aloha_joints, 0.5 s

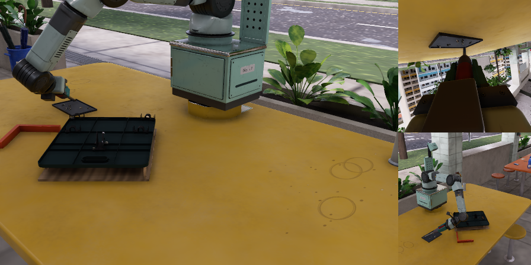R joints 6 77 -19 70 -32 74 -38, 407 -326 81, -65 -58 -49, 66 -75 0, 35. Camera 1030 854 479, -69 -61 -39, -67 74 2
[0.109, 1.345, -0.324, 1.226, -0.551, 1.294, -0.665, 0.38]

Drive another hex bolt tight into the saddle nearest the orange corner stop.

[0.116, 1.347, -0.329, 1.247, -0.558, 1.272, -0.659, 0.27]
